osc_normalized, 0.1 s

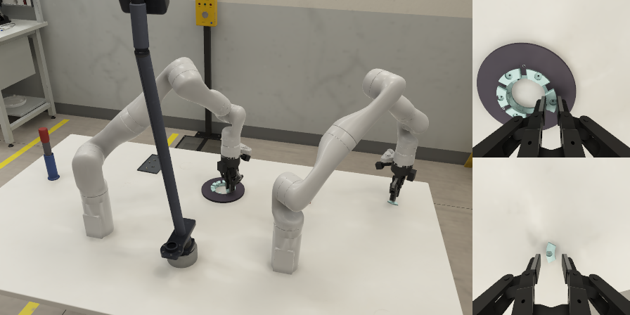R 509 -699 47, 0 0 -100, 93 -38 0, 34. L 390 -60 50, 0 0 -100, -58 -82 0, 16. Camera -1001 -411 991, 85 20 -49, 24 -97 2

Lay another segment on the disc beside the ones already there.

[0.000, 0.000, 0.000, 0.000, 0.000, 0.000, 0.20, 0.006, -0.002, -0.012, -0.012, 0.006, -0.014, 0.78]
